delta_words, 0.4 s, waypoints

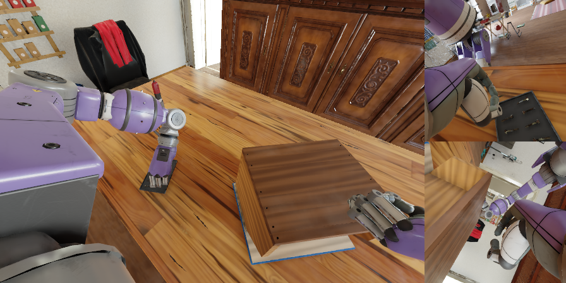R 268 277 145, -12 23 97, -99 0 -12, 2, tips 18 34 106, 18 59 108, 6 43 74, -10 40 66. L -186 508 302, -19 97 -12, 5 14 99, 0, tips 18 -38 106, 19 -51 108, 7 -44 70, -10 -40 62. Base. Head 41 46. Camera 554, 0 72 70, 100 0 0

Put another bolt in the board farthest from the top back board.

R right 0 open 1t500500500i500500500m500500500r500500500 L right 114 up 92 away 49 tipaway 4 cw 6 tipright 26t500498499i500501500m500500500r500500500
